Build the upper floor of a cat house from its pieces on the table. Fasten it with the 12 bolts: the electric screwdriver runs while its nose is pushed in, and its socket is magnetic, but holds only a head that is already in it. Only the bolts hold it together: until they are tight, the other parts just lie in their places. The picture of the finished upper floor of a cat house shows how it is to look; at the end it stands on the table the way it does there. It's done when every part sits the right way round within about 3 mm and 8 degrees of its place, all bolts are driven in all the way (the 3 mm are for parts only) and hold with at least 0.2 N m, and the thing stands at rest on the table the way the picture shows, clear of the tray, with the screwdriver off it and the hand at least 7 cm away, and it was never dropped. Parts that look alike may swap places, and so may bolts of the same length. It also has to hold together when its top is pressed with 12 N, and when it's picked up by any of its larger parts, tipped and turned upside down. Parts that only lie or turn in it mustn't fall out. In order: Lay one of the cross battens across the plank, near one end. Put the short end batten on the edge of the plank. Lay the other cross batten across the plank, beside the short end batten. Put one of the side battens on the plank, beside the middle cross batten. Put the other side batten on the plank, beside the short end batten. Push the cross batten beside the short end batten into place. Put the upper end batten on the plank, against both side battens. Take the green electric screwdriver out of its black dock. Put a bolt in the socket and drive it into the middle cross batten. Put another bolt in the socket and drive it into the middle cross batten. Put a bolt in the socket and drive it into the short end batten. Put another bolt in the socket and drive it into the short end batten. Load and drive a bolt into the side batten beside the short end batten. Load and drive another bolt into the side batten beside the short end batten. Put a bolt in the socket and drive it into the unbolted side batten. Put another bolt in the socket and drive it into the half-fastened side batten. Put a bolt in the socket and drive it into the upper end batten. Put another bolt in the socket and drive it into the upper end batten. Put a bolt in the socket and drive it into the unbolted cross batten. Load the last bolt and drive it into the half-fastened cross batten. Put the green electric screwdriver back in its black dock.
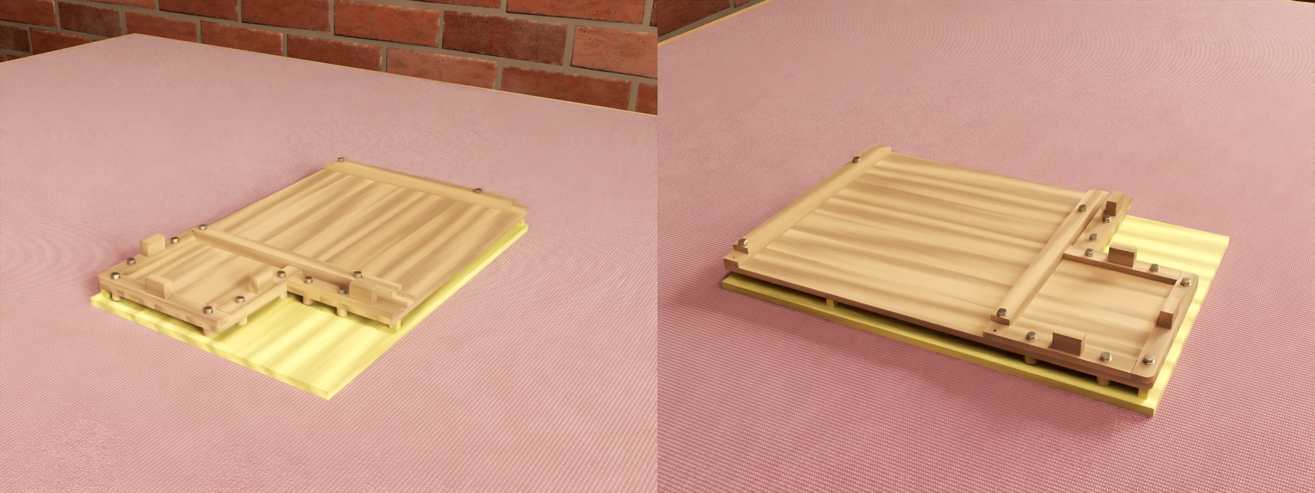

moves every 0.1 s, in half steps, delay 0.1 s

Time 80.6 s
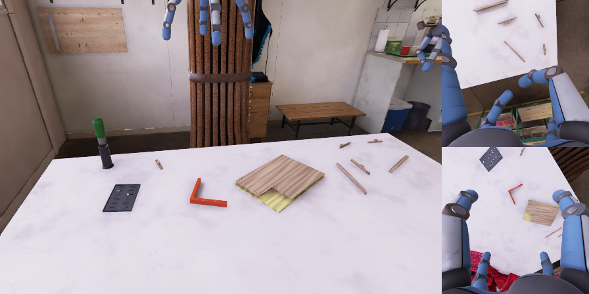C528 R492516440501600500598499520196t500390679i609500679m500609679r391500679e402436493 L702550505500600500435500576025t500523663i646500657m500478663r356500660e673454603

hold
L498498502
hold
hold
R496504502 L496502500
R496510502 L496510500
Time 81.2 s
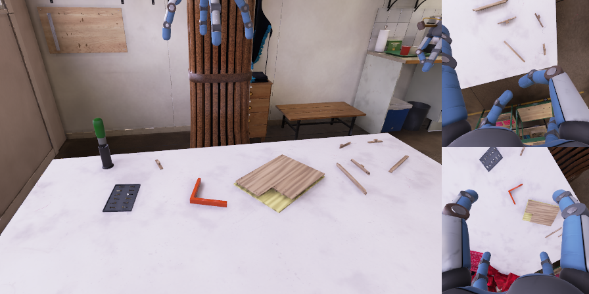C528 R492516440500600500598499520196t500390679i609500679m500609679r391500679e402436493 L702550505500600500435500576025t500523663i646500657m500478663r356500660e673454603

R496518502 L496516502
R498524502e511526495 L496522502e499528490
R498530502 L496530502e501538492
R496536502 L496534502e503542492
R496540502 L498536502e501542490
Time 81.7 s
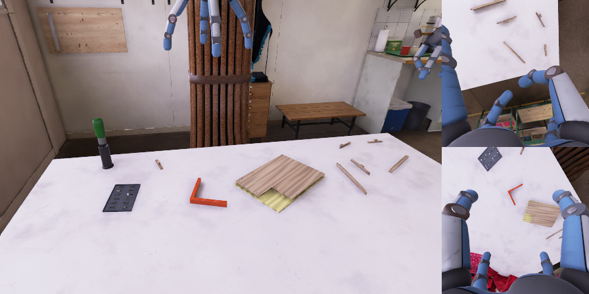C528 R492524440500600500598499520196t500390679i609500679m500609679r391500679e402441493 L702558505500600500435500576025t500523663i646500657m500478663r356500660e673460603

R496546502 L498544502e501550490
R496550502e509552495 L496550502e499556488
R496556502e509558495 L496554500e501560490
R498562502e509564495 L498558500e503564490
R498564502e509568493 L498562502e505570491
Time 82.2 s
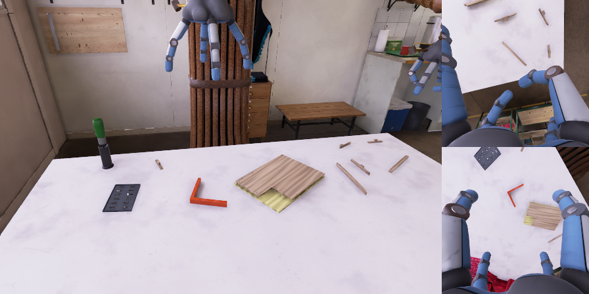C528 R492538440500600500598499520196t500390679i609500679m500609679r391500679e402455493 L702572505500600500435500576025t500523663i646500657m500478663r356500660e672474603

R496566502e507572493 L496566502e507574493
R496570502e505576491 L496568502e511576493
R496572502e505578489 L496570500e515580492
R496572502e505578487 L496574500e519584494
R498574502e502580486 L498574500e524586497
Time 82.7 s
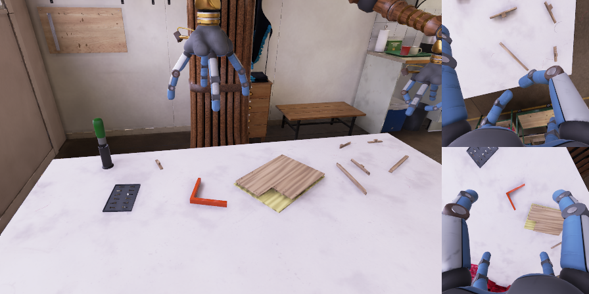C528 R492558440501600500598499520196t500390679i609500679m500609679r391500679e403474494 L702592505500600500435500576025t500523663i646500657m500478663r356500660e670493602

R498574502e502580484 L498572502e528588499
R498574502e500582480 L498572502e534590500
R496574502e498582478 L498574500e538592502
R496572502e495582474 L498570500e545594503
R496570500e493580473 L498568500e551594504
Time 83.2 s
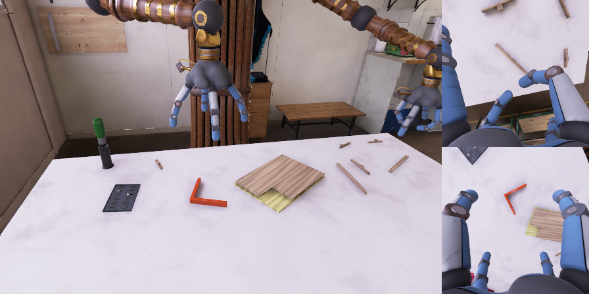C528 R492578440501600500598499520196t500390679i609500679m500609679r391500679e404495496 L702611505500600499435501576025t500523663i646500657m500478663r356500660e667512601

R498568502e492580469 L500566500e555594506
R498564502e490578467 L498562498e559596507
R498560502e488574463 L498560498e563594509
R498556502e486572461 L500556498e568592511
R498550502e485570459 L500550498e572590512
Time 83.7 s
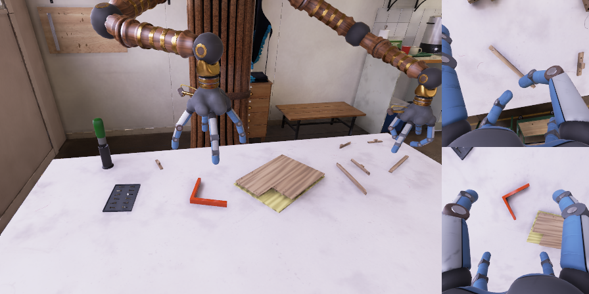C528 R492598440501600500598499520196t500390679i609500679m500609679r391500679e405513498 L702632505500600498435502576025t500523663i646500657m500478663r356500660e664530600

R498546502e485564459 L498546498e574586512
R498540502e483558458 L498540498e574582512
R498534500e483554458 L498534498e576576512
R498530500e485548457 L500528498e574568512
R498524502e485540459 L500522498e572562510
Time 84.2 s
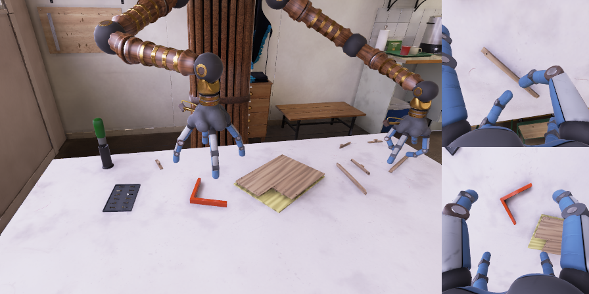C528 R492610440501600500598499520196t500390679i609500679m500609679r391500679e405526498 L702644505500600498435502576025t500523663i646500657m500478663r356500660e664543600

R498516502e486534461 L500516500e570554510
R496510502e488526463 L500510500e565544509
Re490516467 Le561534505
Re493512471 Le555526504
Re497508474 Le546520501
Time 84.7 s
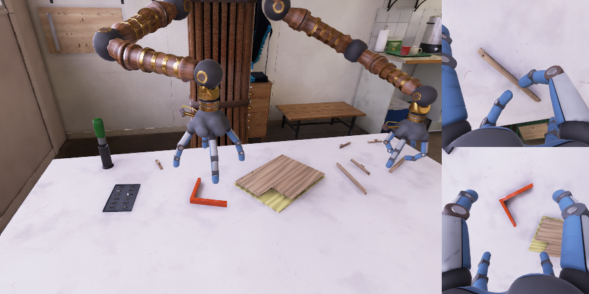C528 R492614440501600500598500520196t500390679i609500679m500609679r391500679e403531496 L702647505500600499435501576025t500523663i646500657m500478663r356500660e667549601

Re500506478 Le538516500
Re502506482 Le532514496
Re502504486 Le524510495
Le517506494
hold
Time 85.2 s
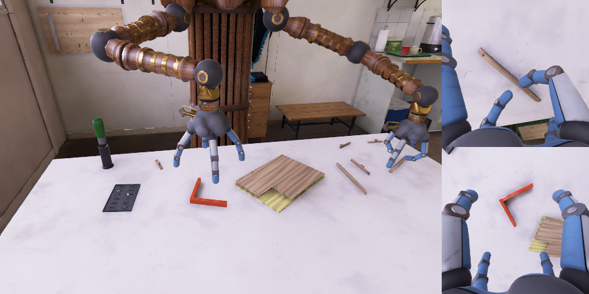C528 R492614440500600500598500520196t500390679i609500679m500609679r391500679e402532494 L702647505500600500435500576025t500523663i646500657m500478663r356500660e672551603

hold
hold
hold
hold
hold
hold
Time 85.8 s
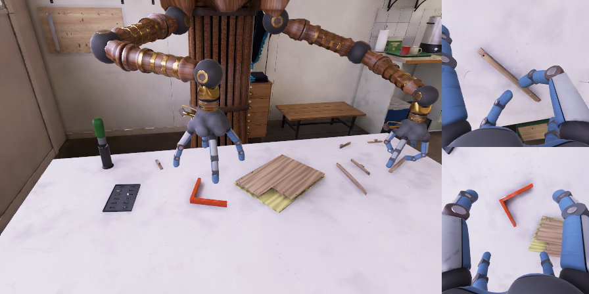C528 R492614440501600500598499520196t500390679i609500679m500609679r391500679e402533493 L702647505500600500435500576025t500523663i646500657m500478663r356500660e673551603

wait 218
L498498500
L498504500
L498510500500498500500
L500516500
L500518498
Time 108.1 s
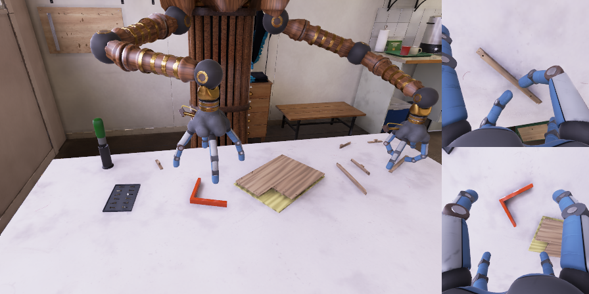C528 R492614440501600500598499520196t500390679i609500679m500609679r391500679e402533493 L702649505499600500434500575025t500523663i646500657m500478663r356500660e672552602

L498520498
L498520500502500498500
L498514502
L498508502
L500504500
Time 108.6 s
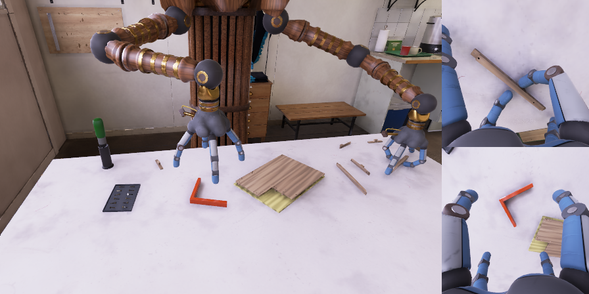C528 R492614440500600500598499520196t500390679i609500679m500609679r391500679e402533493 L702655504500600501434499576025t500523663i646500657m500478663r356500660e671555599

L498502500
hold
Lt500496500m500503500r498500498
Lt500495500m500505500
Lt500495500
Lt500495500m500504500
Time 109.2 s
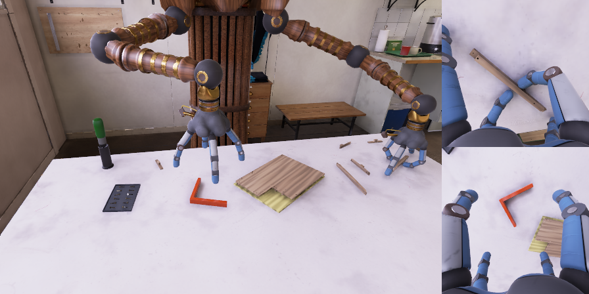C528 R492614440501600500598499520196t500390679i609500679m500609679r391500679e402533493 L702656504500600501434499576021t500520663i646500657m500479662r356500660e671556599

Lt500495500m500504500
Lt500496501m500504501
Lt500500501m500500501
Lt500497497i497500503m500505496r499500499
Lt500493494i493500506m500511491r503500502
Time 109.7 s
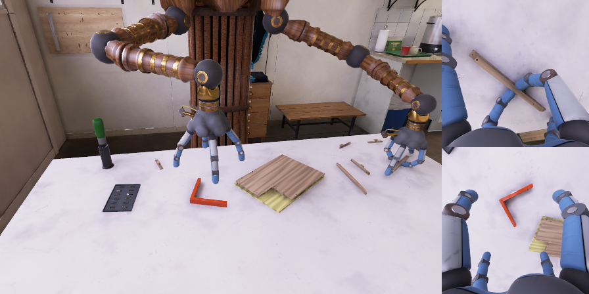C528 R492614440501600500598499520196t500390679i609500679m500609679r391500679e402533493 L702655504500600501434500576010t500514663i646500657m500485663r357500660e671556599

Lt500491492i493500506m500514488r506500505
Li492500506m500513490r507500506
Li492500506m500513491r507500505
Lt500492494i492500506r507500505
Li492500506r507500505
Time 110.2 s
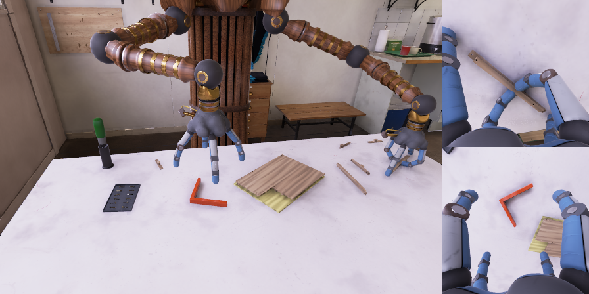C528 R492614440501600500598499520196t500390679i609500679m500609679r391500679e402533493 L702656504500600501434499576007t500513661i640500663m500486661r363500666e671556599

Li492500506r508500506
hold
Li492500506r507500504
hold
hold
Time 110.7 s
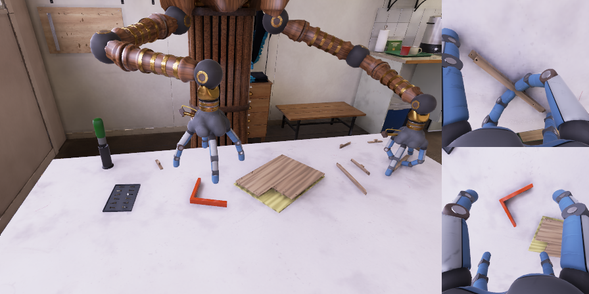C528 R492614440501600500598499520196t500390679i609500679m500609679r391500679e402533493 L702655504500600501434500575007t500513661i638500665m500486661r366500668e671555599

hold
Li492500506
hold
hold
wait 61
L496500500
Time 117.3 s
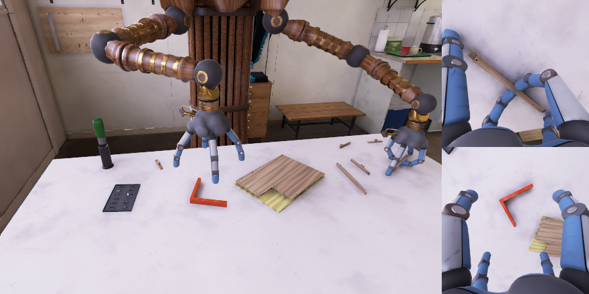C528 R492614440501600500598499520196t500390679i609500679m500609679r391500679e402533493 L703655504501600501434500575007t500513661i636500666m500486661r369500669e671555599

L496492500
L492480503
L486466504e506482503
L470450501i498500501
L454440499
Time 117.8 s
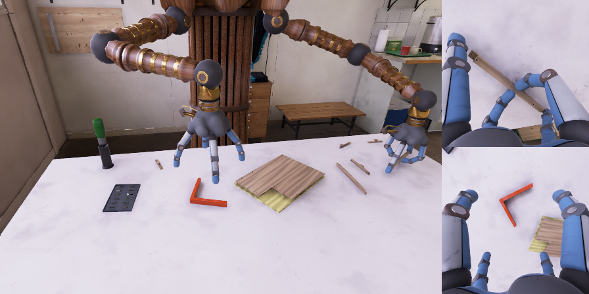C528 R492614440500600500598500520196t500390679i609500679m500609679r391500679e402533493 L700650504501600501434500575007t500513661i630500671m500486661r377500674e672553601

L433442495500506502500e509478507
L417448491500514502500i497500502
L408464490500524502500i496500502
L404476489500534502500e500490486
L398490489500544502500
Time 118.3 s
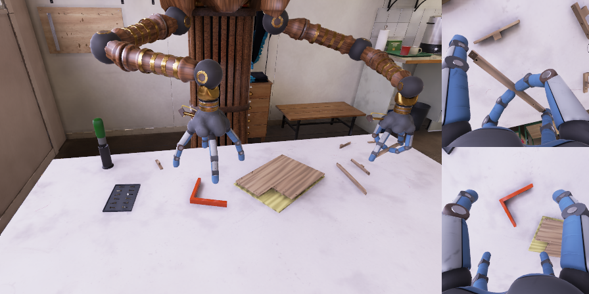C528 R492614440501600500598499520196t500390679i609500679m500609679r391500679e402533493 L679637502500600500446500584007t500513661i625500673m500486661r377500675e674548605

L392500492502552502500i496500502e495498474
L392502492502554502500i495500502
L394498490500554502500e494498462
L398500489500552502500i496500502
L402500487500550502500i496500502
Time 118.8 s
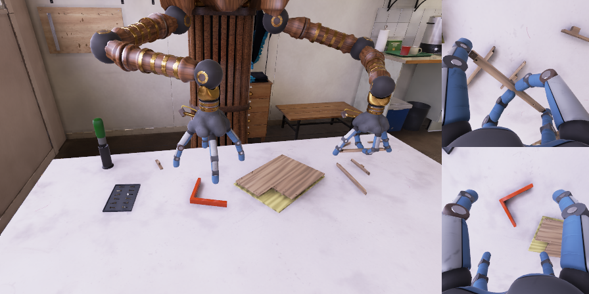C528 R492614440500600500598499520196t500390679i609500679m500609679r391500679e402533493 L653637499500600501488499599007t500513661i620500675m500486661r377500675e673546599

L400500489500550502500e490498449
L394496490500552500500
L398494491500550500500
L403494495500548502500e484496445
L401498495500548502500
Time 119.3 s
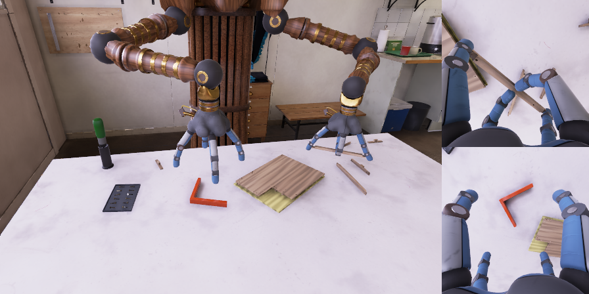C528 R492614440500600500598499520196t500390679i609500679m500609679r391500679e402533493 L623637495501600501541499591007t500513661i618500676m500486661r377500675e671545586

L397502493500548502500
L398512489500540502500e468510431
L406522486500528500500
L418528491500514500500
L433528495500506502500
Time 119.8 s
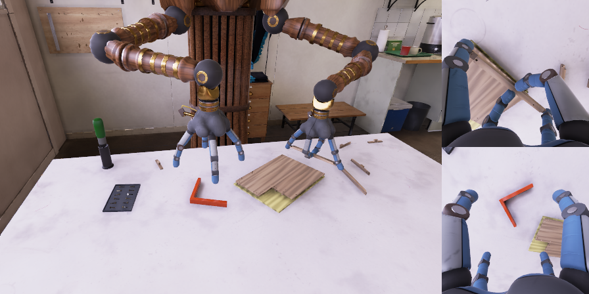C528 R492614440501600500598499520196t500390679i609500679m500609679r391500679e402533493 L595641492501600501571498570007t500513661i618500676m500486661r377500675e664547569

L452522499498502502500
L470514501e484512480
R500498502 L484506502
hold
L500500502
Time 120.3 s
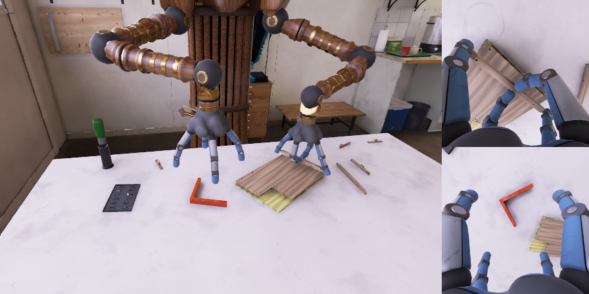C528 R492614440501600500598499520196t500390679i609500679m500609679r391500679e402533493 L586645492500600501572499569007t500513661i618500676m500486661r377500675e658551563

hold
hold
hold
hold
hold
hold
hold
hold
hold
hold
hold
hold
hold
hold
hold
hold
hold
hold
hold
hold
hold
hold
hold
hold
hold
hold
hold
hold
hold
hold
hold
hold
Lt500492495
hold
hold
Lt500492494
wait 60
Lm501513491
hold
hold
hold
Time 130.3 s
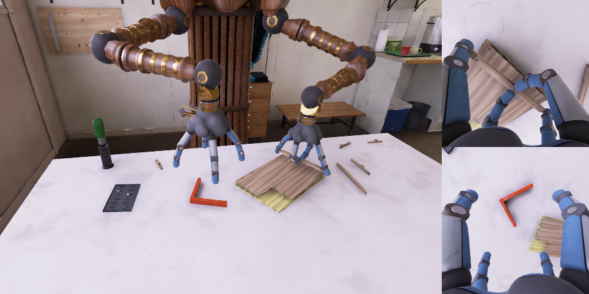C528 R492614440501600500598499520196t500390679i609500679m500609679r391500679e402533493 L586645492500600501572500569007t500512661i617500676m500486661r377500675e658552563

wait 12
Lm500513491
hold
hold
hold
hold
hold
hold
hold
L500500502
L503504506
L507510509
L511516513498502498500
L514516515
L509514511498500500500
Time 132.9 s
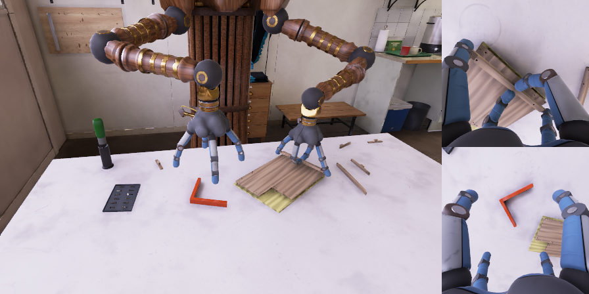C528 R492614440501600500598499520196t500390679i609500679m500609679r391500679e402533493 L588648493501600500573500569007t500512661i617500676m500486661r377500675e659553565

L505512508
L503508506
L500504504
L500502502
L500504502
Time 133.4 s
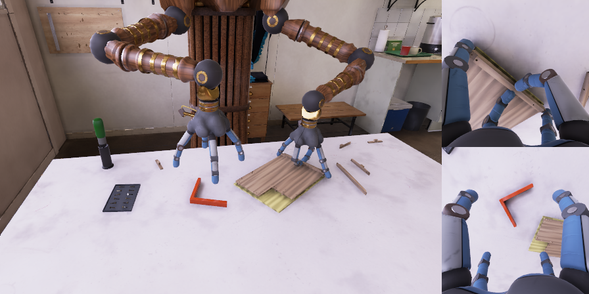C528 R492614440501600500598499520196t500390679i609500679m500609679r391500679e402533493 L589651495500600499573500569007t500512661i617500676m500486661r377500675e660554567

hold
L502504502
L502506504
Lt500492494
L503506506
L501506506
hold
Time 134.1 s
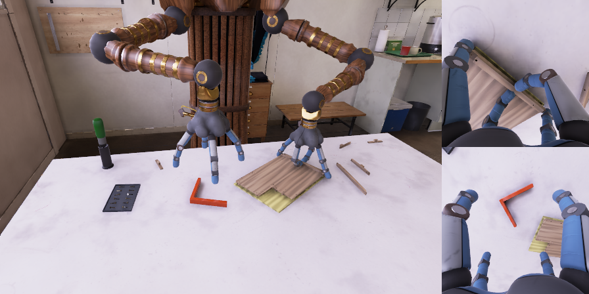C528 R492614440501600500598499520196t500390679i609500679m500609679r391500679e402533493 L589651495500600499573501569007t500512661i618500676m500486661r377500675e660554568

L500506504
L500506502
hold
hold
hold
L500504504
hold
hold
hold
hold
hold
hold
hold
hold
hold
hold
hold
hold
hold
hold
hold
hold
Lm501513492
hold
hold
hold
hold
hold
hold
hold
hold
hold
hold
hold
hold
hold
hold
hold
hold
hold
hold
hold
hold
hold
hold
hold
hold
hold
hold
hold
hold
hold
hold
hold
hold
hold
hold
hold
hold
hold
hold
hold
Lm501513491
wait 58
Lt500493495m501512492r496500498
Lt500497498i499500500m501506497r497500499
L500502502t500501500i500500501m500501500r499500500
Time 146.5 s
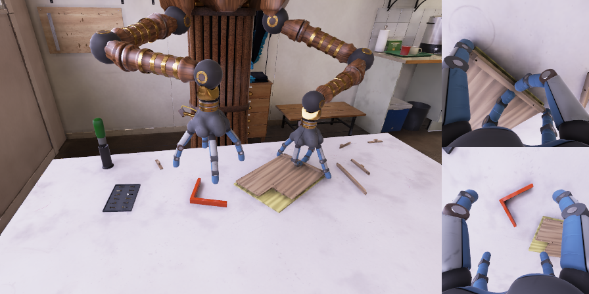C528 R492614440501600500598499520196t500390679i609500679m500609679r391500679e402533493 L589651495500600499573501569007t500512661i618500676m500486661r376500674e660555568

Lt500501500i500500501m500499500r502500501
L502500502t500501499i499500500m500498500
L502496502t500502499m500497500r502500502
L500494502t500505500i502500499m500496501r497500499
L500494502t500507501i515500492m500493501r487500492
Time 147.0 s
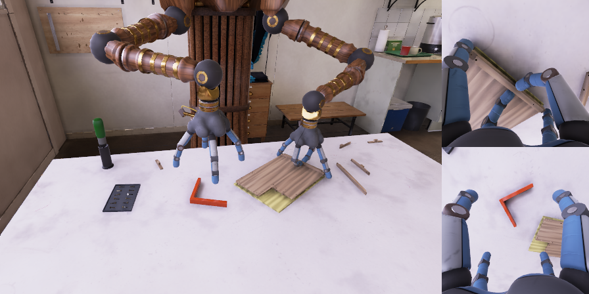C528 R492614440501600500598499520196t500390679i609500679m500609679r391500679e402533493 L589651495500600499573500569013t500515661i618500676m500483661r377500675e660554568

L498494502i519500488r482500487
L498494502t500503501i515500490m500497501r487500491
Lt500502501i513500490r489500491
Li510500492r493500494
Li507500494
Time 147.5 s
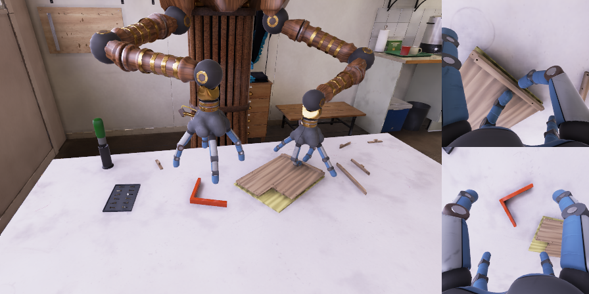C528 R492614440501600500598499520196t500390679i609500679m500609679r391500679e402533493 L590650495500600499573500569025t500522662i638500664m500477662r359500662e660554568

hold
Lr496500496
Li501500499
hold
Lr495500496
hold
Lr497500497
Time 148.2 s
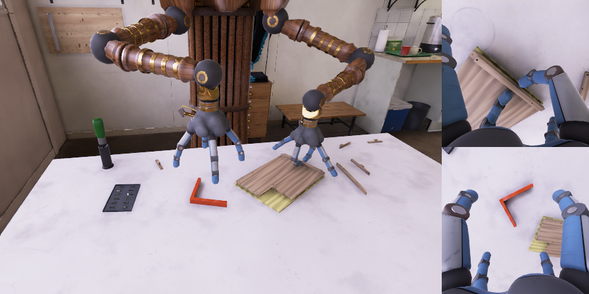C528 R492614440501600500598499520196t500390679i609500679m500609679r391500679e402533493 L589650495500600499573500569026t500523663i646500657m500477662r357500660e660554567

hold
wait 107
L498496502
L498490502
L498478502
L498462502e505478493
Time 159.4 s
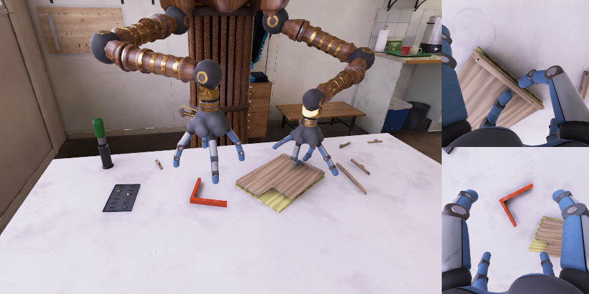C528 R492614440501600500598499520196t500390679i609500679m500609679r391500679e402533493 L589649495500600499573500569026t500523663i646500657m500477662r354500657e660554567

L498452502
L496448502
L498452502
L500462502
L500476500
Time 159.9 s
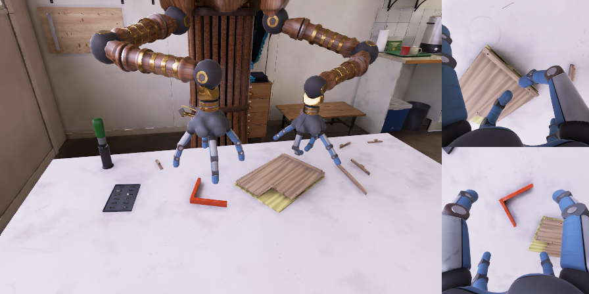C528 R492614440501600500598499520196t500390679i609500679m500609679r391500679e402533493 L589637495501600499573500569026t500523663i646500657m500478662r354500657e662547567

hold
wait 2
L498498502
hold
Lm500499501
Lt500511508m500489508
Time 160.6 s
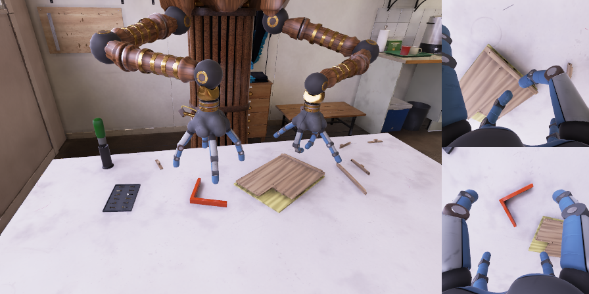C528 R492614440501600500598499520196t500390679i609500679m500609679r391500679e402533493 L589634495500600499573500569026t500523663i646500657m500477663r354500657e663546567

Lt500536518m500463518
Lt500562518m500440518
Lt500568507m500429507
Lm500449499
Lt500525495m500471495
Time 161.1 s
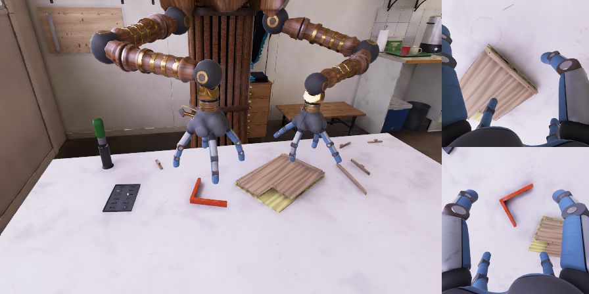C528 R492614440501600500598499520196t500390679i609500679m500609679r391500679e402533493 L589634495500600499573500569166t500594682i646500657m500408683r354500657e663546567

hold
hold
Lt500501500
hold
hold
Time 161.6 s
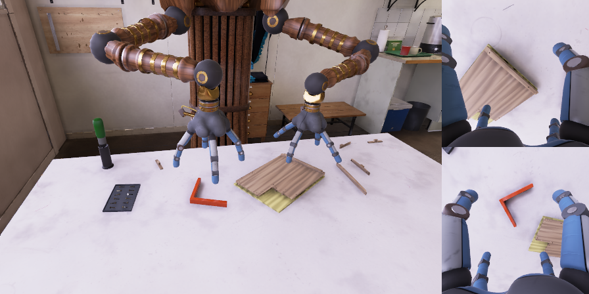C528 R492614440501600500598499520196t500390679i609500679m500609679r391500679e402533493 L589634495500600499573500569195t500610679i646500657m500390679r354500657e663546567

hold
L505498506500496500500t500493500m500506500
L515498512500490500500t500488500m500512500
L529500525500480500500t500488500m500512500e515500530
L544504535500470500500t500491500m500511500
L559504546500460500500t500494500m500511500
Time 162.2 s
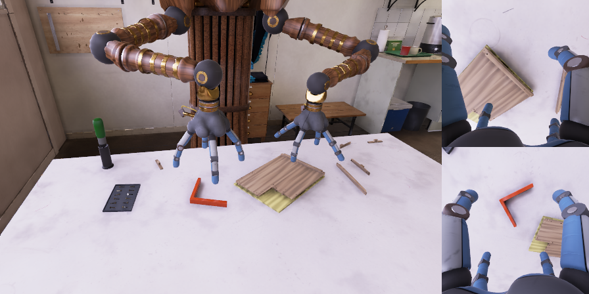C528 R492614440501600500598499520196t500390679i609500679m500609679r391500679e402533493 L592634497500600499568500573180t500600679i646500657m500400679r354500657e665546571

L574504554500450500500t500496500m500512500
L583502559500444500500t500495500m500512500e527508598
L583500563500444500500t500493500m500512500
L579500562500446500500t500492500m500512500
L571500560502446500500t500492500m500512500e512508589
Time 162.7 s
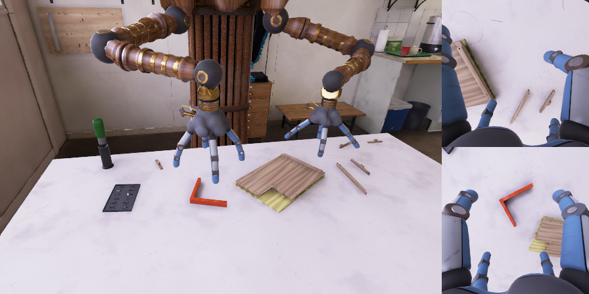C528 R492614440501600500598499520196t500390679i609500679m500609679r391500679e402533493 L611635511500600499529501596153t500590679i646500657m500417679r354500657e672548598

L571500562502446500500t500492500m500512500
L578502566502446500500t500492500m500512500
L582502565502446500500t500492500m500512500
L582502563502446500500t500492500m500512500e493502585
L579506560500452500500t500490500m500512500
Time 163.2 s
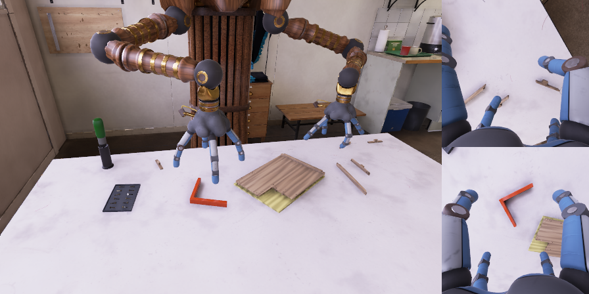C528 R492614440501600500598499520196t500390679i609500679m500609679r391500679e402533493 L636636530500600500471500596118t500575679i646500657m500437679r354500657e673551627

L577514556500462498500t500489500m500512500
L570520551502476498500t500488500m500512500
L561524545502488500500t500488500m500512500e491496541
L546522537t500487500m500513500
L529514527500498498500t500487500m500513500
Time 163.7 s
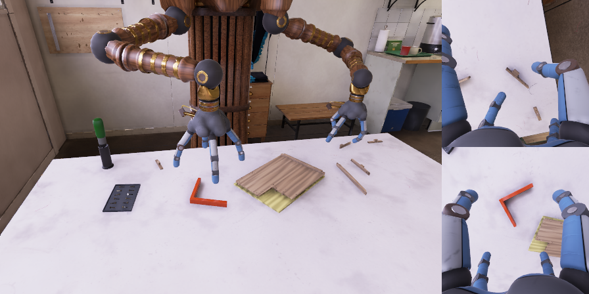C528 R492614440501600500598499520196t500390679i609500679m500609679r391500679e402533493 L656641545499600500443499582083t500558679i646500657m500455679r354500657e670552647

L514508517t500487500m500513500
Lt500487500m500513500
L500498502t500487500m500506500
Lt500487499m500506499
Lt500487499m500504499
